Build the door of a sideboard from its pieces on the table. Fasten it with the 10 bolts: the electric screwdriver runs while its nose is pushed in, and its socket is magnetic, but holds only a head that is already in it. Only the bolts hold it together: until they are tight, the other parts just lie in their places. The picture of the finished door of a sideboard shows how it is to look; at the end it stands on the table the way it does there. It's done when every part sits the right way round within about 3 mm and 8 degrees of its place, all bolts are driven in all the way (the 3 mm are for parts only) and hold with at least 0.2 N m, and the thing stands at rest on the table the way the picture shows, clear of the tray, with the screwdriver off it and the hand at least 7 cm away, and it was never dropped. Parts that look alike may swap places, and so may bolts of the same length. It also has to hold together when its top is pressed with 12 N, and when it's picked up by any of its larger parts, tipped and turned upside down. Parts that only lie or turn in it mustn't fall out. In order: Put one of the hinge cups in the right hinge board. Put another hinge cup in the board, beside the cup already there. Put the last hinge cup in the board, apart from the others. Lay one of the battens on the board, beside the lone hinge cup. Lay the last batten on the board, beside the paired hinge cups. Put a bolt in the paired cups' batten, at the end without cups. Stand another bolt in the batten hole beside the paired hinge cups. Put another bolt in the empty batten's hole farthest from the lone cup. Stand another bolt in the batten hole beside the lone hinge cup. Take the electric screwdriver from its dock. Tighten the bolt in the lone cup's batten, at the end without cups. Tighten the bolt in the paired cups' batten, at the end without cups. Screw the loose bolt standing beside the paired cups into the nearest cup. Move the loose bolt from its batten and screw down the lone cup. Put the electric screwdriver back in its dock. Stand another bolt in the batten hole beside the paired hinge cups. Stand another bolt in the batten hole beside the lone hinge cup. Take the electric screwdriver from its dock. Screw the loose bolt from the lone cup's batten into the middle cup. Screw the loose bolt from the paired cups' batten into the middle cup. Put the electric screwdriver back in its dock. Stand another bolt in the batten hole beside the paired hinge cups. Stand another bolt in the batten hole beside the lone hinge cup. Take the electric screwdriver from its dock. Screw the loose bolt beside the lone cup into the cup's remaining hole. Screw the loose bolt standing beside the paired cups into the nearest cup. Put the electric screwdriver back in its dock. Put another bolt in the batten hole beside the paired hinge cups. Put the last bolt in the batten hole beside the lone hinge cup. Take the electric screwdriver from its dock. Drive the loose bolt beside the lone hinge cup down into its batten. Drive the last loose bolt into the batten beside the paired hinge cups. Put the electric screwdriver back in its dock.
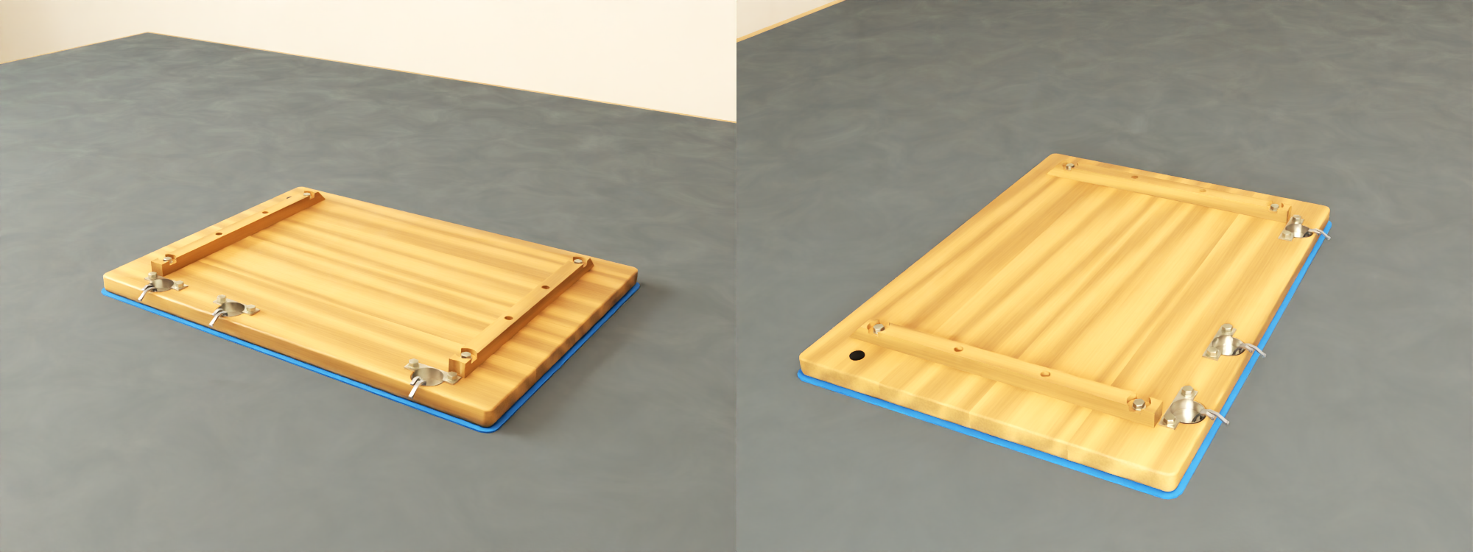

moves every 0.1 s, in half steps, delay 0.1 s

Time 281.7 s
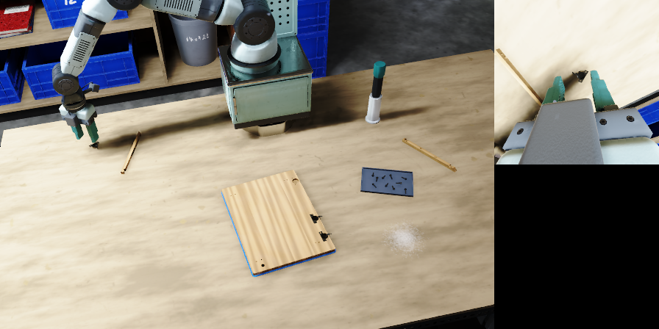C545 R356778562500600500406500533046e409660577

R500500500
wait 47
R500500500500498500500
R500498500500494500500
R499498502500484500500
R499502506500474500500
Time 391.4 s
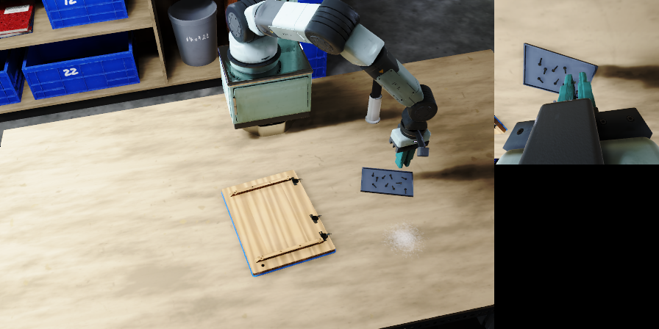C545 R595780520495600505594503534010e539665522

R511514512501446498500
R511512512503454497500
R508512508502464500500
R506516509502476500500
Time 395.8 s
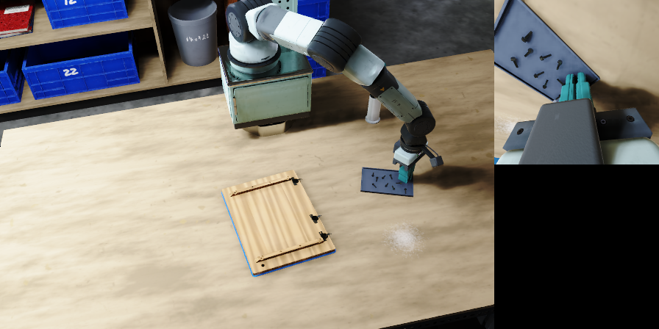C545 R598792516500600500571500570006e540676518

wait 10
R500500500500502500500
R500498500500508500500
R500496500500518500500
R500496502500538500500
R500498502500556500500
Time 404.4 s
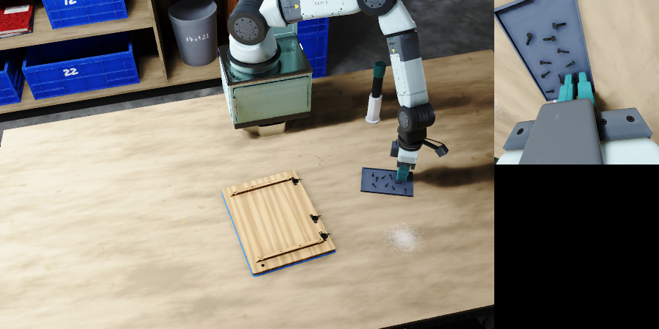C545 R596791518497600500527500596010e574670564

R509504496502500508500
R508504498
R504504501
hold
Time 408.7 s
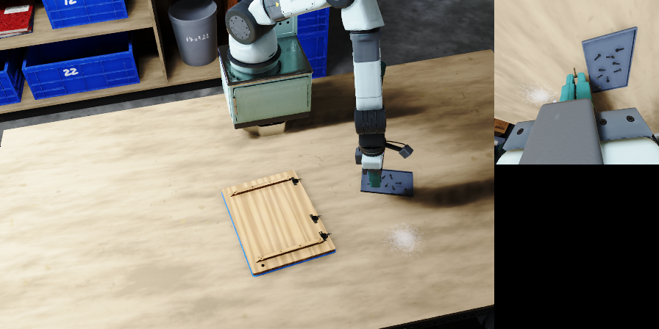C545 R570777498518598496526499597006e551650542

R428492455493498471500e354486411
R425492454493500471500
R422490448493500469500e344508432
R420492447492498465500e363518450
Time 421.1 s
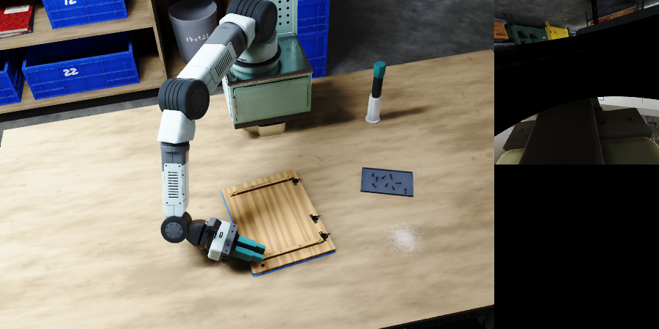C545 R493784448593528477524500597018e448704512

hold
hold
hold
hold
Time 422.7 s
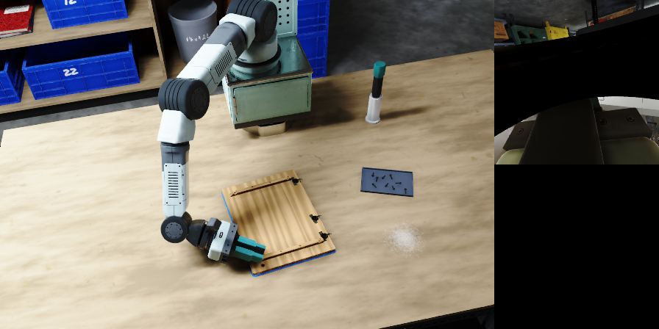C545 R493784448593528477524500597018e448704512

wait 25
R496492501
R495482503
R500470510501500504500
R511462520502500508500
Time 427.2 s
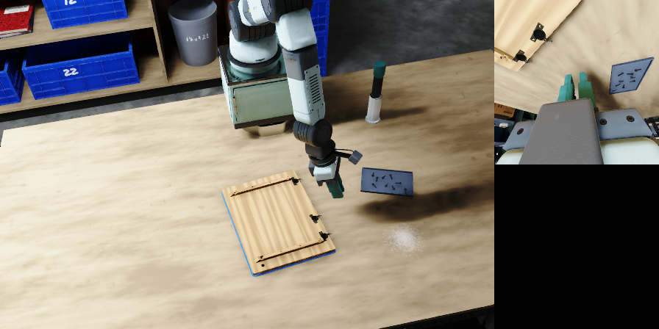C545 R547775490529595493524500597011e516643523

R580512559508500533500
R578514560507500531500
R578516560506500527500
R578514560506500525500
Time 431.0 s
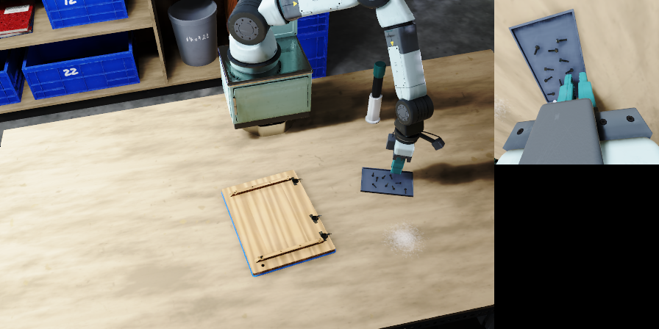C545 R592787520493600502524500597011e572665564

R518514463
R517516465
R512518474
R508518484
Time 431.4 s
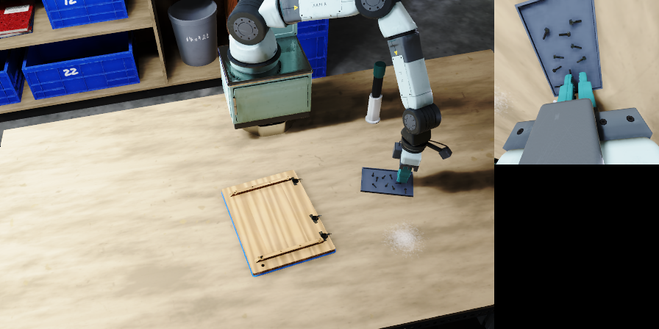C545 R595789513493600502523500597011e573671560

R504514491
hold
R500502500
R500502500500498500489
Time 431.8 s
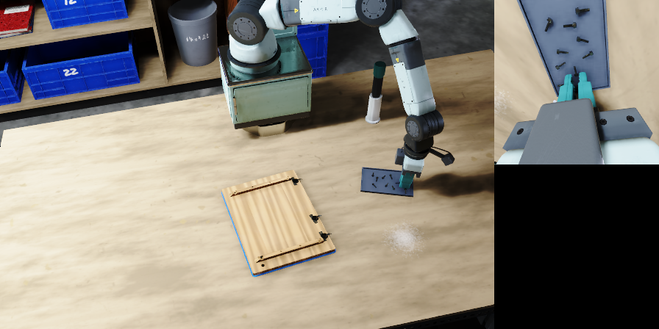C545 R596792511493600502523500597011e573674559

hold
R500502500500500500500
R500502502
hold
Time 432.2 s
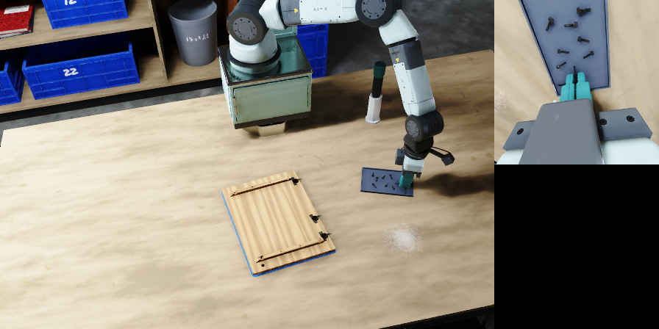C545 R596792510493600502522500597006e573674559

hold
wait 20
R500496502
R500484500
R495470495
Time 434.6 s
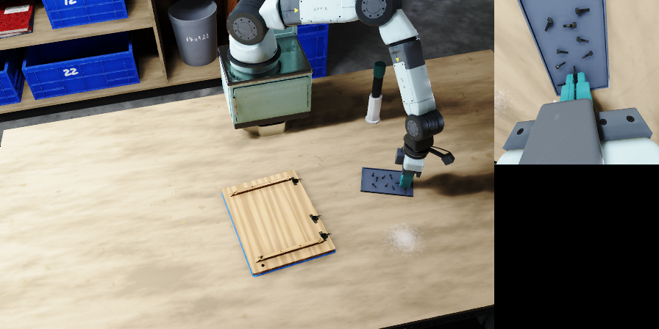C545 R597791511493600502522500597006e573674559

R485460487500502500500
R469456474499504496500
R447458457495506487500
R433460442490510476500
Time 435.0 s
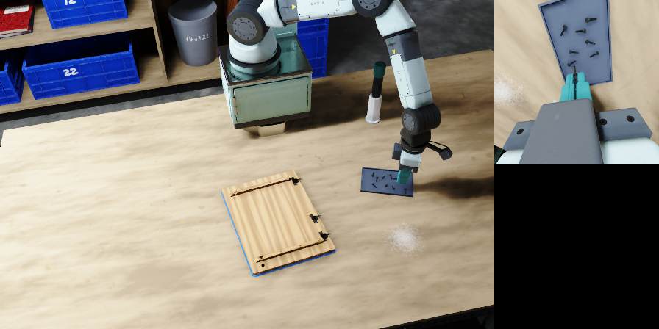C545 R592783507496600501524500597006e570667558

R426464437485512464500
R434470446483508463500
R452480462487506472500e402450424
R469490474492504481500
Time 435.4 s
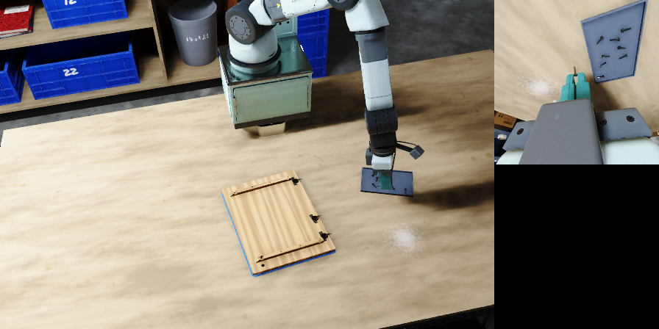C545 R578776495519598490531504595006e552651542

R477496483494502485500e428486447
R475496481494502485500
R475498481494502485500
R475496481494502485500
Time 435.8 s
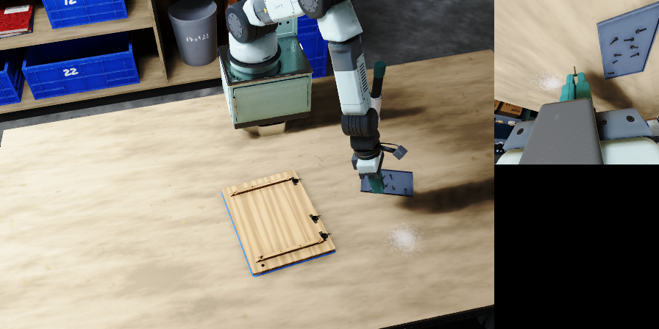C545 R573775491529594485534504594006e535647530

R473496482494502483500e322540408
R475494479493502481500e319558421
R474490475493504479500
R474490475493504479500
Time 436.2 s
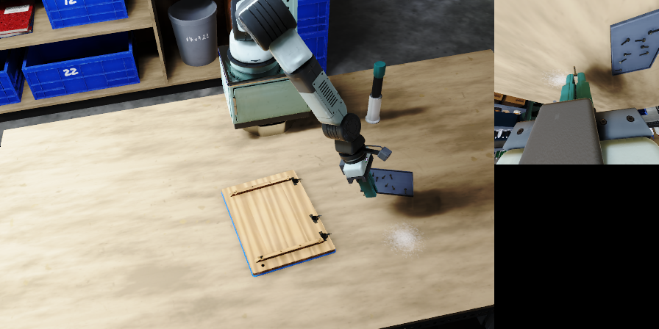C545 R567774487540589480536505593006e502654513

R474494477493502479500
R467498473492502475500
R450498462487504464500
R432496448483506453500
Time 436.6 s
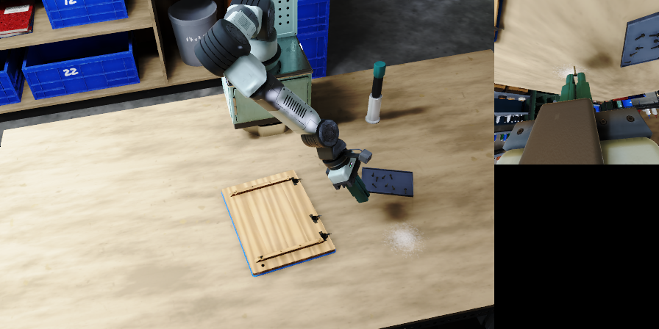C545 R560773482554580474538504592006e476666508

R425498444481506447500
R423504444481504447500
R422512446482504449500
R429516453483502455500
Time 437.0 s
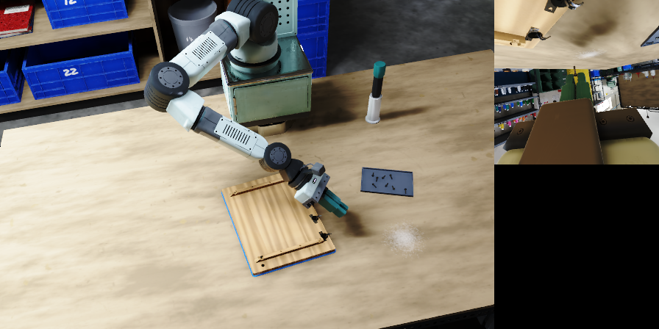C545 R545773470577552463543501590006e437700519

R441522460485500462500
R456524469488500474500
R470528476493500487500
R481526482
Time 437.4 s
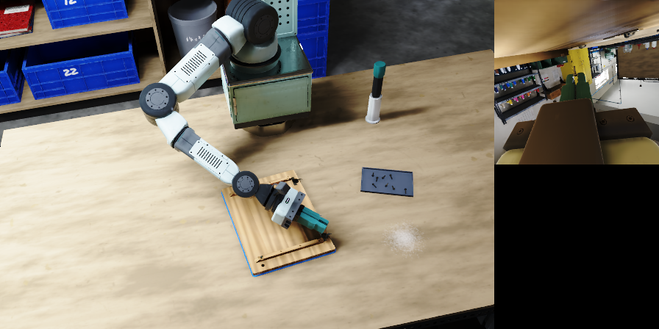C545 R533777462586528458544500590006e426726535

R494520491
R499512496
R500506498
hold
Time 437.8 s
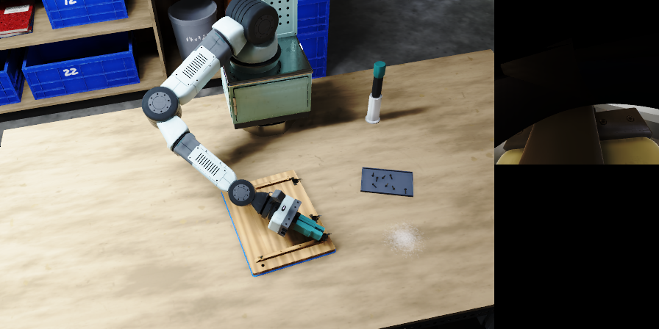C545 R531781460587528458544500590006e427730535

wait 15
R498502499
R498504499
hold
R500504500
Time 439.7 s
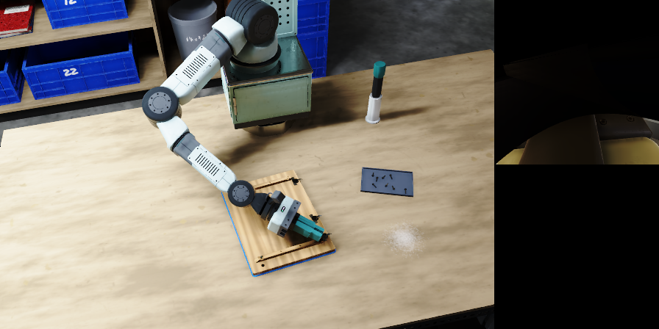C545 R531781460587528458544500590006e427730535

R500506500
hold
R500504500
hold
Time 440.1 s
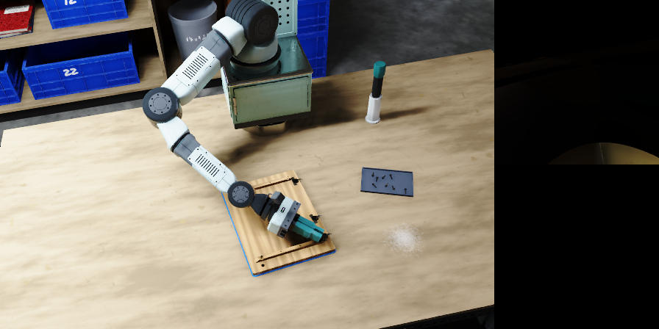C545 R531782460587528458544500590006e427730536

hold
hold
R500502500
hold
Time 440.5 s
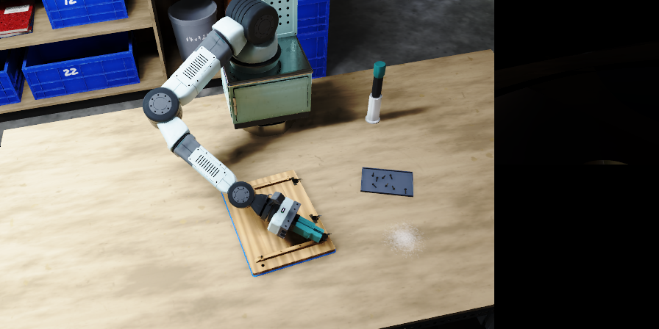C545 R531782460587528458544500590006e427731535

hold
hold
R500502500
hold
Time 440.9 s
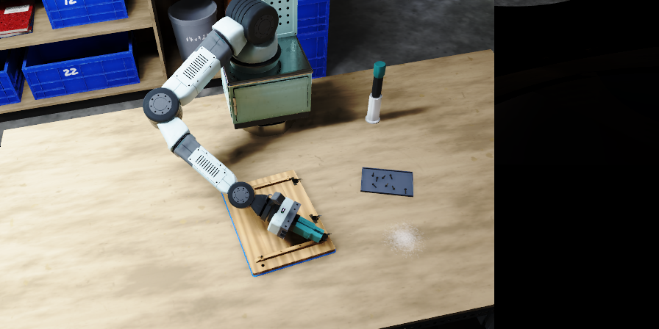C545 R531783460587528458544500590006e427731536

hold
hold
R500502500
hold
R500502500
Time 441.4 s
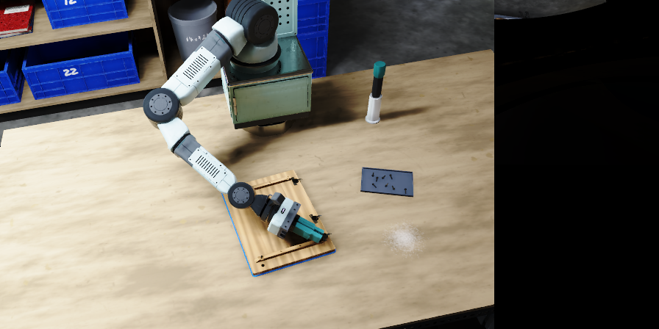C545 R531783460587528458544500590006e427731536

R500502500
R500504500
hold
R500502500
hold
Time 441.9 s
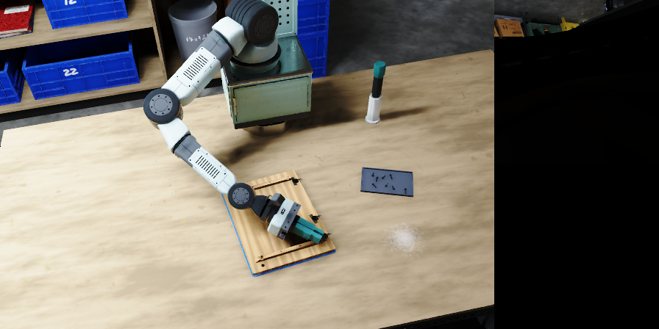C545 R531784460586528458544500590006e428731536

hold
R502502500
hold
hold
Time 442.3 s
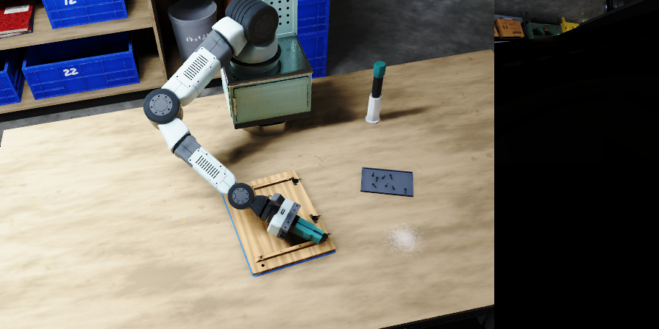C545 R531784460586528458544500590006e428732536

Re504474481
hold
R502500500
hold
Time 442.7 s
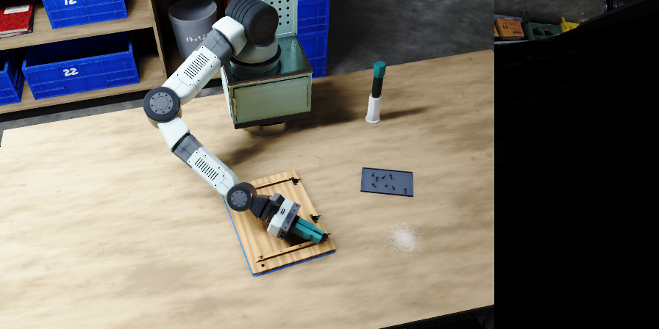C545 R531784460587527458544500590006e428728534

hold
R502498500500500500514
R502498500500500500512
hold
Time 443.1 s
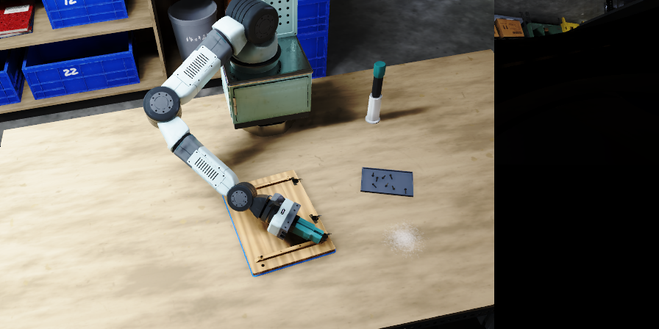C545 R531784460586528458544500590006e428728533

hold
hold
hold
hold
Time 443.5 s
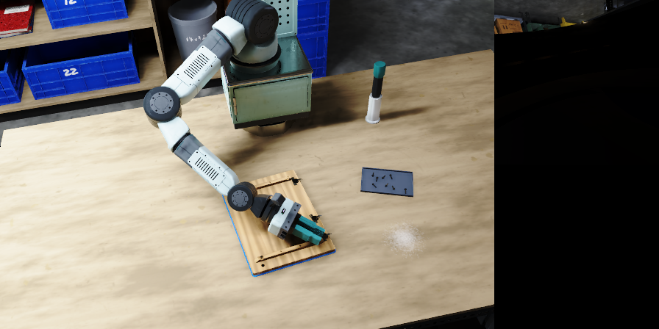C545 R531783460586528458544500590018e428728533

hold
hold
hold
hold
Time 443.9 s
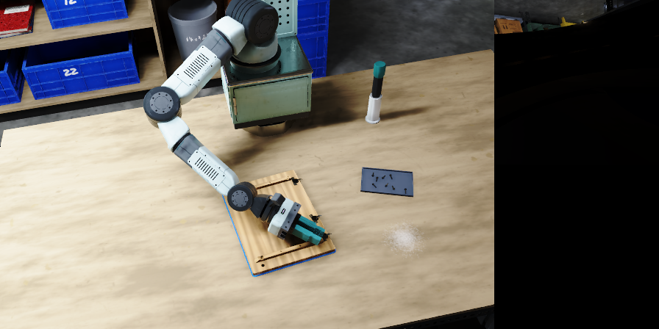C545 R531783460586528458544500590018e428728533

hold
hold
hold
hold
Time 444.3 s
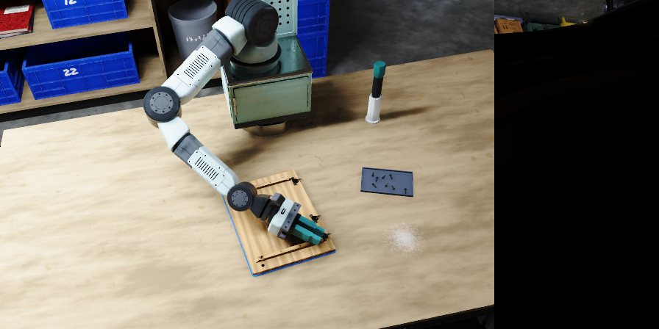C545 R531783460586528458544500590018e428728533

hold
hold
hold
hold
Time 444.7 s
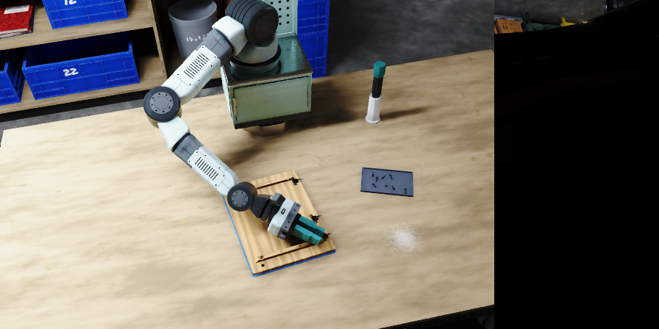C545 R531783460586528458544500590018e428728533

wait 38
R498494500
R495484505
R500472510501500504500
R512460516504500509500
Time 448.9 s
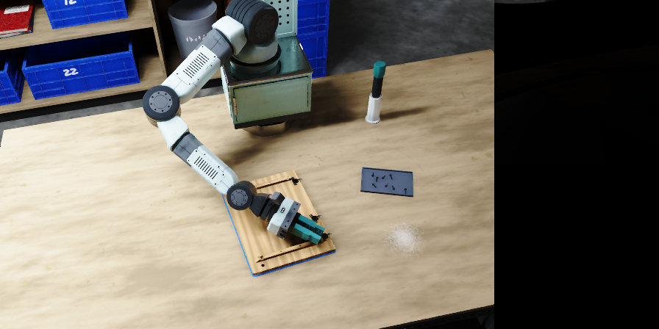C545 R531782460586528458544500590018e427727534

R530458524504498524493
R551466533499492541500
R564476538494486555500
R564486538487480559500
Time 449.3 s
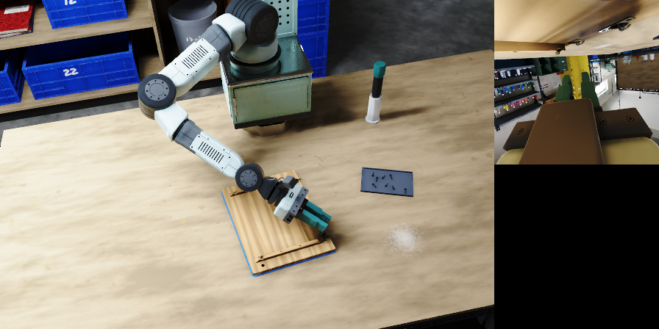C545 R537774465581542460541506591016e428712528

R564496536485474557500
R566500536484470555500
R565502534486466555500
R564506534486462553500
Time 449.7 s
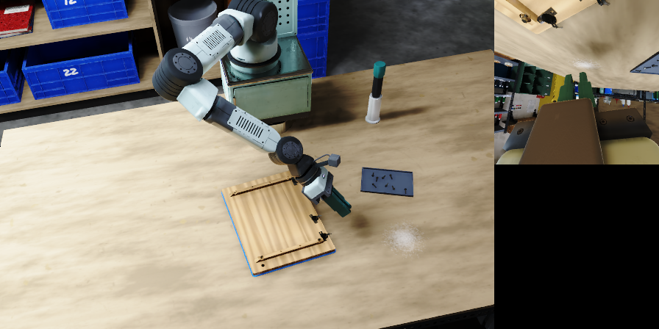C545 R550773473564569467517528594011e450683512

R558506528489464548500
R551506525491466541500
R547502524494468536500
R540504521495470532500
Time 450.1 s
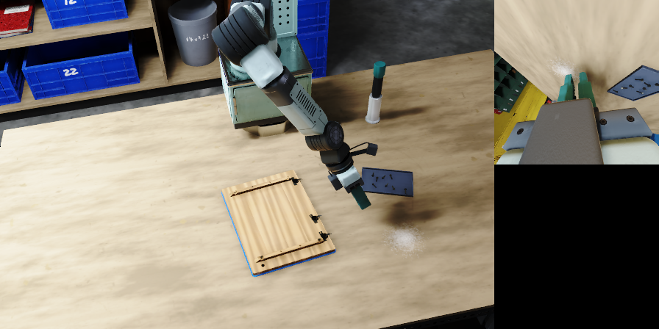C545 R563774479544586475481536591011e491658510

R541504519496470528500
R540506519498470527500
R544504522499466529500e658498588
R551506525500458533500
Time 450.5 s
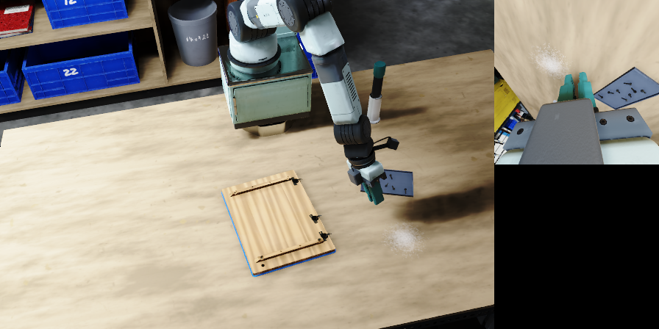C545 R571775483530593481454532583011e527649524

R556510530501450539500
R561512533503446538500
R561514533504446534500
R561518531504446528500
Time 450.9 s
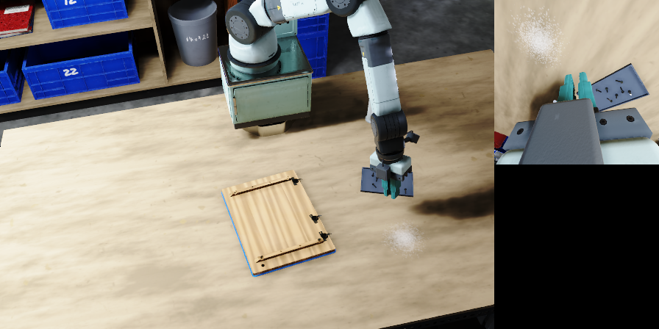C545 R583776489511599489423516562011e555655542

R559520531503446522500
R554524528501452512500
R547524524501462504500
R537526518500478500500
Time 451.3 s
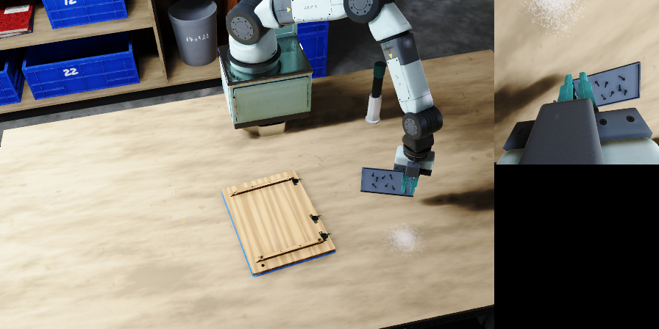C545 R595781495498600493404500528011e565665549

R526524512
R516520508
R507512503500500500500
R502506500
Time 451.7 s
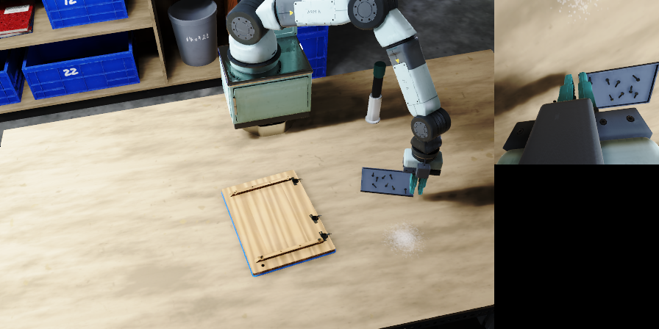C545 R601785498499600493402500518011e567670550

R500502500
hold
hold
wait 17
R497500507
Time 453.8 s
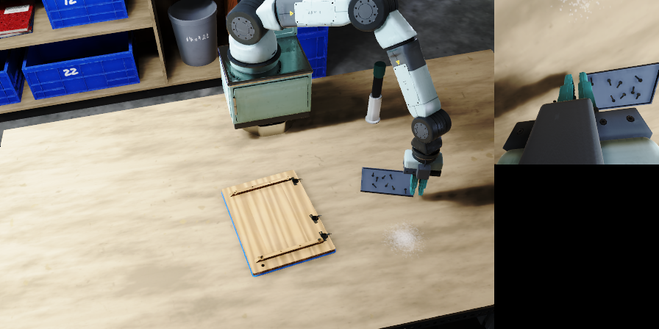C545 R601786498499600493402500518011e568671550

R493502516500502500500
R488508527500504500500
R484514537500504500500
R484520539500504500500
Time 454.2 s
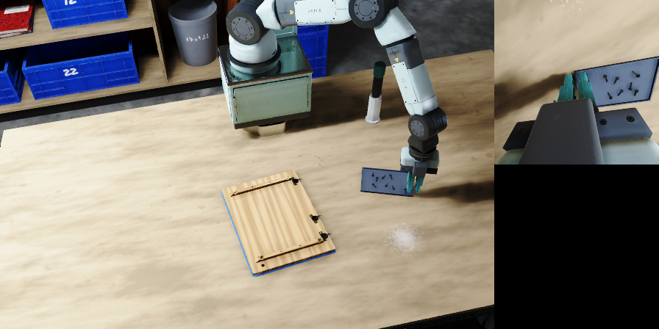C545 R599787502499600493402500520011e568669551

R486524530500504500500
R492522518
R496514507
R499506502
